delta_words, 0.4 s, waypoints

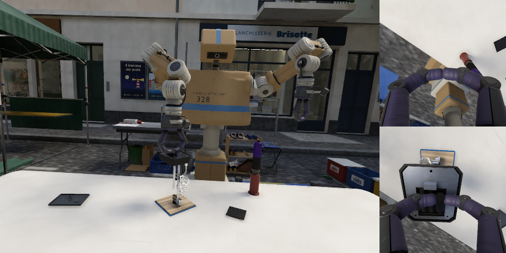R -58 204 689, 0 100 0, -79 0 -61, 9, tips 0 -17 130, 0 9 131. L 465 76 793, 0 100 0, -80 0 -60, 0, tips 0 7 129, 0 -6 129. Base. Camera 409, 1 14 99, 100 -4 0

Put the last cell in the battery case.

R left 2 down 6 away 2 tipaway 0 close 9t500505498i500493496 L left 1t500496498i500505497 B500501500
